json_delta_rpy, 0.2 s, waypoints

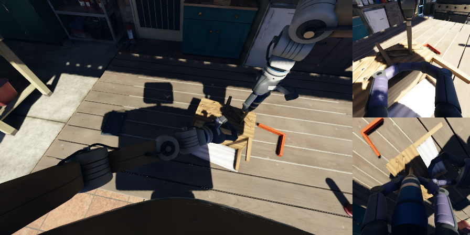R 428 -274 264, 0 0 -100, -50 87 0, 22, tips 0 -21 145, 0 18 146. L 400 -225 176, 46 -80 -38, -87 -50 0, 0, tips 0 6 129, 0 -5 130. Base. Head 0 55. Camera 89 -2 683, 57 0 -82, 0 -100 0

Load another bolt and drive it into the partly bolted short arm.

{"right": {"position": {"x": -0.7, "y": -0.4, "z": -3.2}, "rotation": {"roll": 0.1, "pitch": 0.1, "yaw": -0.3}, "grip": 0.06, "thumb": {"thumb_x": 0.0, "thumb_y": 21.8, "thumb_z": -9.8}, "index": {"index_x": 0.0, "index_y": -28.9, "index_z": -14.2}}, "left": {"position": {"x": 0.1, "y": -0.1, "z": -0.1}, "rotation": {"roll": -0.1, "pitch": 0.1, "yaw": 0.0}, "thumb": {"thumb_x": 0.0, "thumb_y": -2.6, "thumb_z": -1.6}, "index": {"index_x": 0.0, "index_y": 4.3, "index_z": -3.0}}}
